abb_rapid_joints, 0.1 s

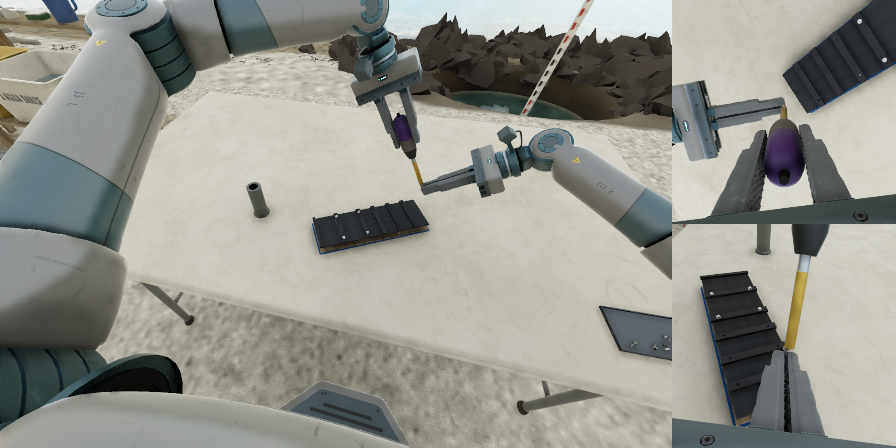R joints 67 39 -68 82 -62 63 -62, 682 -91 871, -2 82 -57, 100 2 0, 2. L joints 103 23 -95 81 116 -68 56, 684 -10 1004, 2 -46 -89, -1 89 -46, 33. Torso joints 615. Base. Head 14 50. Camera 131 18 1335, 62 16 -77, 24 -97 0
T_ROB_R: MoveAbsJ [67.4,39.2,-67.8,81.8,-61.7,63.0,-62.5], vmax, fine, tool0;
T_ROB_R: g_MoveTo 2.2;
T_ROB_L: MoveAbsJ [102.9,23.1,-94.8,81.3,115.7,-67.9,56.1], vmax, fine, tool0;
T_ROB_L: g_MoveTo 33.4;
Set_torso [615.0];
Set_base [0.0,0.0,0.0];
Set_head [14.1,50.0];

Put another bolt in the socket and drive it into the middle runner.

T_ROB_R: MoveAbsJ [67.4,39.0,-67.6,81.3,-61.5,63.3,-62.8], vmax, fine, tool0;
T_ROB_R: g_MoveTo 3.4;
T_ROB_L: MoveAbsJ [102.9,23.2,-94.8,81.4,115.7,-67.8,56.1], vmax, fine, tool0;
T_ROB_L: g_MoveTo 0.1;
Set_head [13.9,50.1];
